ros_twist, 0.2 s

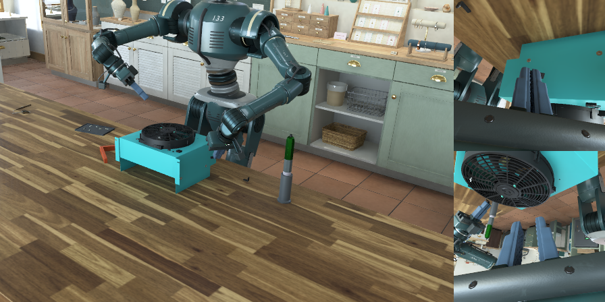R 442 -17 272, -34 63 -70, -66 -69 -30, 19. L 430 313 134, -32 -52 -79, 84 -54 1, 2. Base. Camera 1641 1207 770, -75 -53 -38, -59 80 5

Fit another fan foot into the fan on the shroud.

right_twist: {linear: {x: -0.038, y: 0.163, z: 0.026}, angular: {x: 0.17, y: -1.12, z: 1.16}}
right_gripper: {position: 0.019}
left_twist: {linear: {x: -0.029, y: -0.087, z: 0.081}, angular: {x: -0.97, y: -0.29, z: -0.83}}
left_gripper: {position: 0.001}
cmd_vel: {linear: {x: 0.000, y: 0.000}, angular: {z: 0.00}}
